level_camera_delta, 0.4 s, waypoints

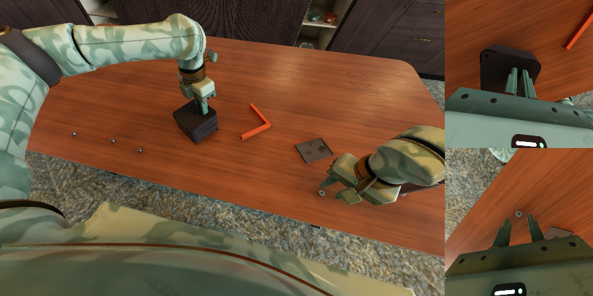R 306 415 104, 0 100 0, -72 0 69, 34. L -67 372 365, 7 100 -1, 68 -6 -73, 9. Base. Head 14 60. Camera 479, 0 87 50, 100 0 0

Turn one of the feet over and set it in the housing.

R500500500 L502502500500500503491 B500500500
